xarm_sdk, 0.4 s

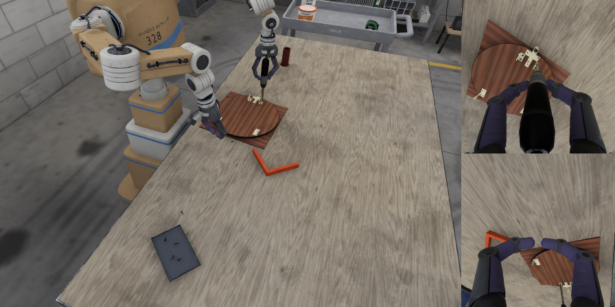R 430 -252 122, 15 10 -98, -89 45 -9, 9, tips 0 -13 130, 0 12 130. L 487 141 151, 2 -3 -100, 87 50 0, 24, tips 0 20 146, 0 -21 146. Base. Camera 756 -962 824, -25 65 -71, 93 36 1
right.set_servo_cartesian([430.4, -252.4, 121.6, -174.7, 9.1, -115.8])
right.set_gripper_position(60)
right.move_thumb(0.0, -13.3, 130.0)
right.move_index(0.0, 12.2, 130.5)
left.set_servo_cartesian([486.6, 141.4, 150.9, 179.9, 1.9, 119.9])
left.set_gripper_position(158)
left.move_thumb(0.0, 19.5, 145.6)
left.move_index(0.0, -20.6, 145.7)
base.move(0.0, 0.0, 0.0)

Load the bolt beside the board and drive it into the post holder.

right.set_servo_cartesian([430.5, -252.4, 121.7, -174.7, 9.1, -115.8])
right.set_gripper_position(62)
right.move_thumb(0.0, -12.9, 130.2)
right.move_index(0.0, 12.8, 131.1)
left.set_servo_cartesian([487.0, 141.8, 144.4, 180.0, 1.8, 119.8])
left.set_gripper_position(59)
left.move_thumb(0.0, -5.3, 133.8)
left.move_index(0.0, 13.8, 128.5)
